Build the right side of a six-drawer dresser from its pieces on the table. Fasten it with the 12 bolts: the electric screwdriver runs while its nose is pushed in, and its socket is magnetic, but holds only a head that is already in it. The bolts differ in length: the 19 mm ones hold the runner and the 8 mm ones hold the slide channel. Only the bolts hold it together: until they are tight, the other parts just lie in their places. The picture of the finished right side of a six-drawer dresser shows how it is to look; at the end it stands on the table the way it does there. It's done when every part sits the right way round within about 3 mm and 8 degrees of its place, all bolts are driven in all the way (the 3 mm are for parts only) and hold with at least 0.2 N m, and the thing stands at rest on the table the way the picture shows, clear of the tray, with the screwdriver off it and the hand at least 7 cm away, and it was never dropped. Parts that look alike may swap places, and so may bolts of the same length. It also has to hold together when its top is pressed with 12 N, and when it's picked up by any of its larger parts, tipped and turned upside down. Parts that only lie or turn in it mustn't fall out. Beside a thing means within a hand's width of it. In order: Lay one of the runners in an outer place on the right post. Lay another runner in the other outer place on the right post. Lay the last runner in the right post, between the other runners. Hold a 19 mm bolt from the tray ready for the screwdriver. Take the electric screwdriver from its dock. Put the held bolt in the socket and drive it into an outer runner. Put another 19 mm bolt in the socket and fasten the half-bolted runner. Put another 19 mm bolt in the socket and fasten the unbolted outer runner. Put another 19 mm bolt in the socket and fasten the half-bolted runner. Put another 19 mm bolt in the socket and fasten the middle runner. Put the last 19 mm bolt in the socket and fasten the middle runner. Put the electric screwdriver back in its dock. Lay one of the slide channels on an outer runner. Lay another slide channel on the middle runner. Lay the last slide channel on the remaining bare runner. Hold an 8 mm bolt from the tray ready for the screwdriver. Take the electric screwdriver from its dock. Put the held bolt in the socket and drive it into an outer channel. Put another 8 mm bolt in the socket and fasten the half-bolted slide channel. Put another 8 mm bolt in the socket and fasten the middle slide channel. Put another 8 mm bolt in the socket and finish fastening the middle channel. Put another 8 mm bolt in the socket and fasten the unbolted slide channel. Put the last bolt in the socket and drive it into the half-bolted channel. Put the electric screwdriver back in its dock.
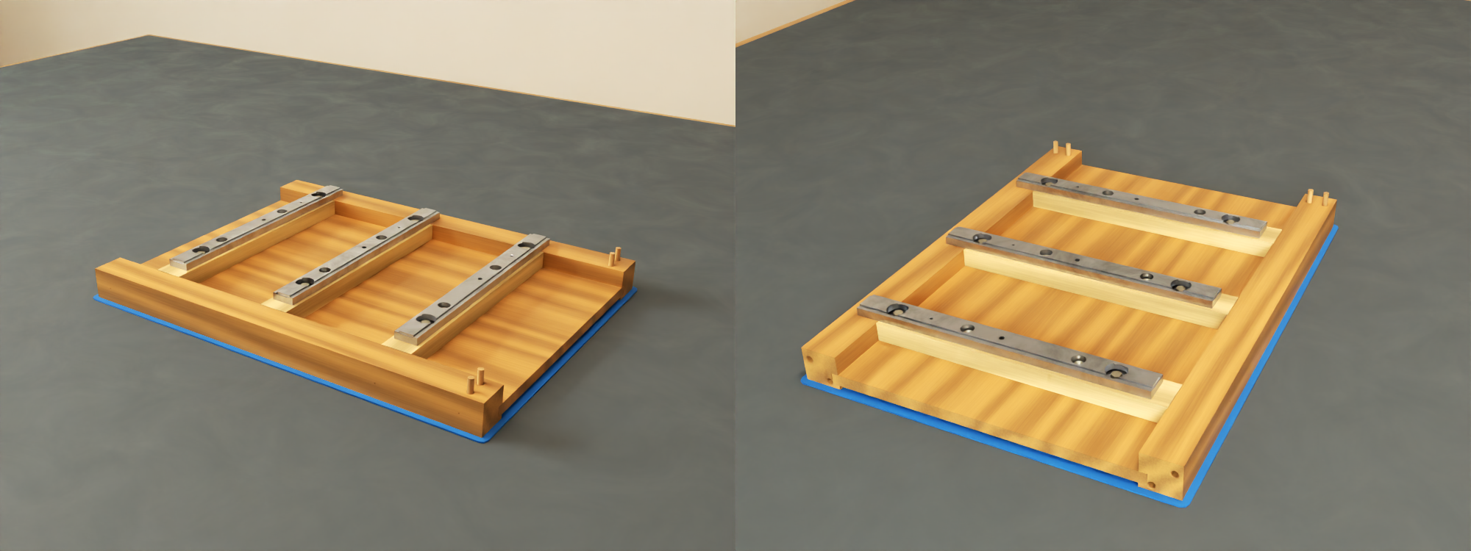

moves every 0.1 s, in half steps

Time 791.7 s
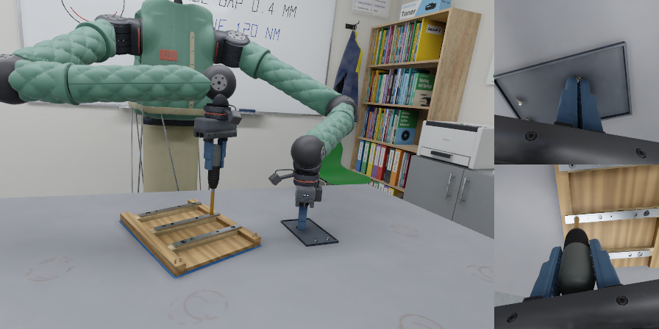C513 R485550444499600500435500424031e359501441 L548589445504600500515499599002e596509558

hold
hold
hold
hold
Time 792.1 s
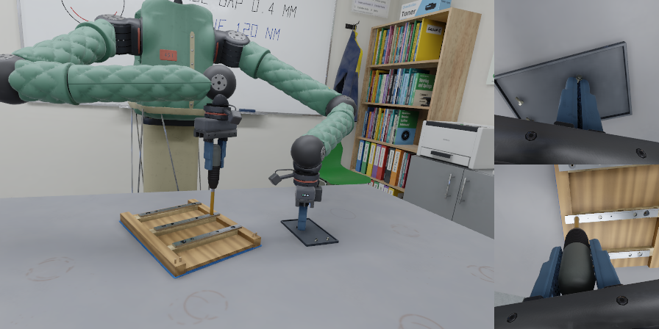C513 R485550444499600500435500424031e359501441 L548589445504600501515499599002e596509558

hold
hold
hold
hold
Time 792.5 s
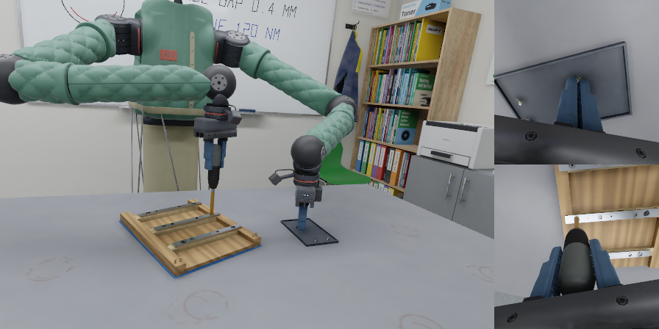C513 R485550444499600500435500424031e359501441 L548589445504600501515499599002e596509558

hold
hold
hold
hold
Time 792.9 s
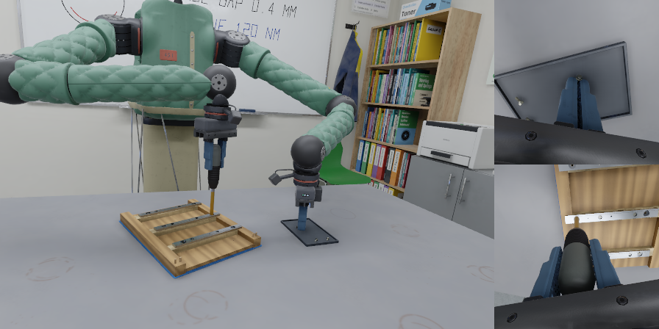C513 R485550444499600500435500424031e359501441 L548589445504600501515499599002e596509558

hold
hold
hold
hold
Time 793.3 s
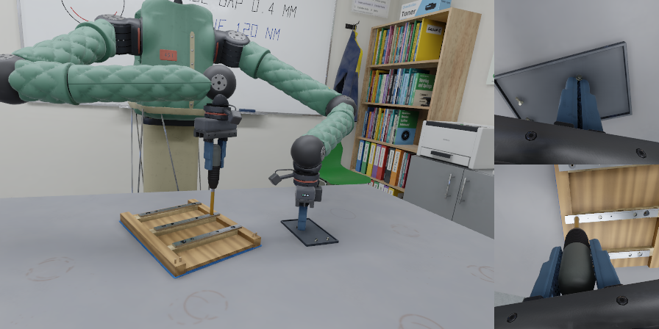C513 R485550444499600500435500424031e359501441 L548589445504600501515499599002e596509558

hold
hold
hold
hold
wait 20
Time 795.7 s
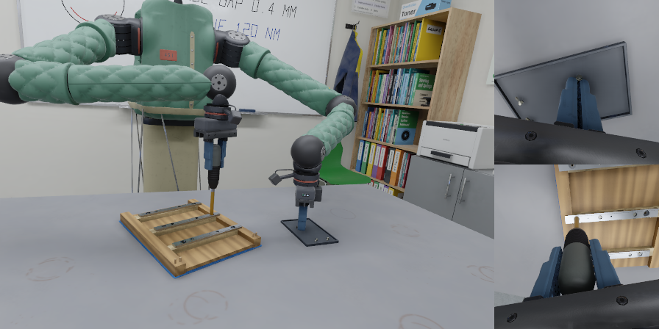C513 R485550444499600500435500424031e359501441 L548589445504600501515499599002e596509558

hold
hold
hold
hold
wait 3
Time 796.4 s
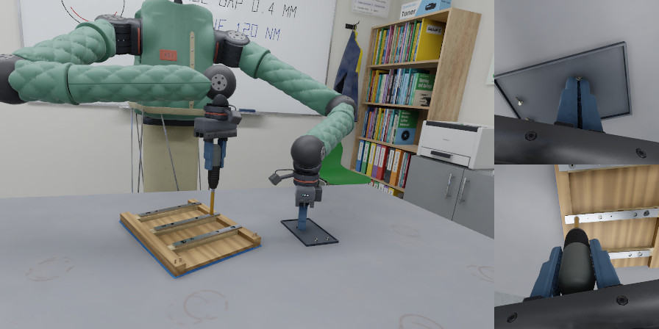C513 R485550444499600500435500424031e359501441 L548589445504600501515499599002e596509558

hold
hold
hold
hold
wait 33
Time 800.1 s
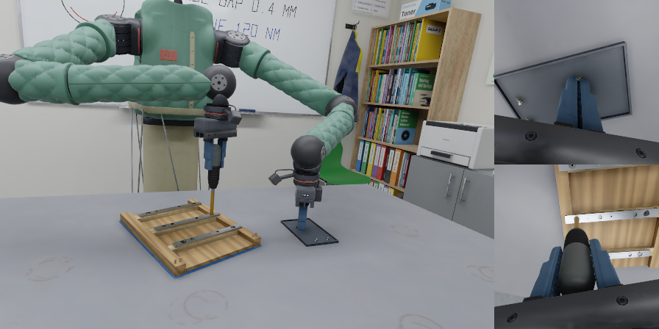C513 R485550444499600500435500424031e359501441 L548589445504600501515499599002e596509558

hold
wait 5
L496482502
L496458500
L489448496499498512500
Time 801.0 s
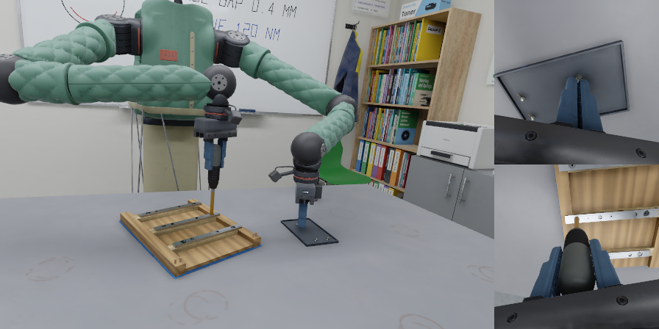C513 R485550444499600500435500424031e359501441 L547586445504600500515499599002e597508558

L477458493496494529500
L472472493495490540500e503512516
R499506503 L472480493493490545500
R499498503 L470480492495488549500
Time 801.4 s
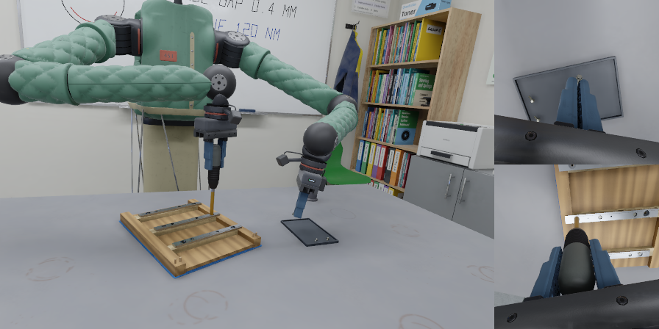C513 R485550444499600500435499424031e359501441 L543579443478598497508505600002e599509562

R498486501 L468480493495488551500
R498466501 L468478493497490550500
R498448501 L468480493497490550500
R520434499 L468478493499490549500
